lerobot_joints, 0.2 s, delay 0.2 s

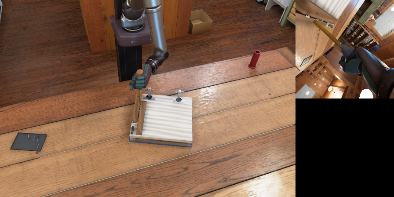R joints -3 42 6 121 65 -75 -117, 505 -155 234, 0 -100 -5, 97 1 -23, 0, tips 35 63 103, 20 37 69, 6 35 70, -9 28 69, -21 27 69. Torso joints 703. Base. Camera 1362 -338 1087, -64 21 -74, 31 95 1
{"j1.pos": -2.7, "j2.pos": 42.0, "j3.pos": 6.2, "j4.pos": 120.5, "j5.pos": 64.8, "j6.pos": -75.4, "j7.pos": -116.7, "grip.pos": 0, "thumb_x.pos": 35.1, "thumb_y.pos": 63.3, "thumb_z.pos": 102.7, "index_x.pos": 20.0, "index_y.pos": 36.9, "index_z.pos": 69.2, "middle_x.pos": 5.5, "middle_y.pos": 34.8, "middle_z.pos": 70.1, "ring_x.pos": -8.7, "ring_y.pos": 28.1, "ring_z.pos": 69.4, "little_x.pos": -20.7, "little_y.pos": 27.3, "little_z.pos": 68.8, "t1.pos": 703.5, "forward.pos": 0.0, "left.pos": 0.0, "turn_left.pos": 0.0}

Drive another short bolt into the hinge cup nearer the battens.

{"j1.pos": -3.0, "j2.pos": 43.3, "j3.pos": 6.2, "j4.pos": 121.4, "j5.pos": 64.5, "j6.pos": -76.2, "j7.pos": -114.5, "grip.pos": 0, "thumb_x.pos": 34.4, "thumb_y.pos": 65.0, "thumb_z.pos": 101.7, "index_x.pos": 20.0, "index_y.pos": 43.9, "index_z.pos": 56.2, "middle_x.pos": 4.2, "middle_y.pos": 42.5, "middle_z.pos": 55.7, "ring_x.pos": -10.6, "ring_y.pos": 42.3, "ring_z.pos": 49.5, "little_x.pos": -22.5, "little_y.pos": 40.6, "little_z.pos": 47.0, "t1.pos": 703.6, "forward.pos": 0.0, "left.pos": 0.0, "turn_left.pos": 0.0}
